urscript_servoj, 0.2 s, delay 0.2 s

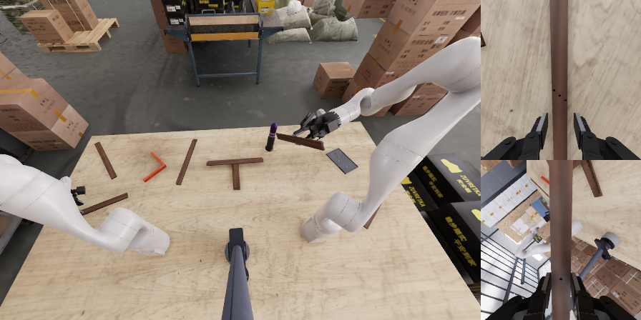R joints -44 39 -21 106 -37 101 15, 332 -262 321, -37 91 -17, -57 -37 -73, 28. L joints -64 33 2 115 -3 32 137, 224 689 60, 0 -1 -100, -93 -36 0, 38. Camera -89 -5 814, 56 -4 -83, -7 -100 0
servoj([-0.7605, 0.6772, -0.3728, 1.8458, -0.6515, 1.7686, 0.2582]) # right
rq_move(172) # right
servoj([-1.1175, 0.5834, 0.0406, 2.0082, -0.0519, 0.5591, 2.3930]) # left
rq_move(141) # left

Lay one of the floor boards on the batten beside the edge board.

rq_move(202) # right
servoj([-1.1328, 0.6399, 0.0356, 2.0085, -0.0505, 0.4911, 2.3985]) # left
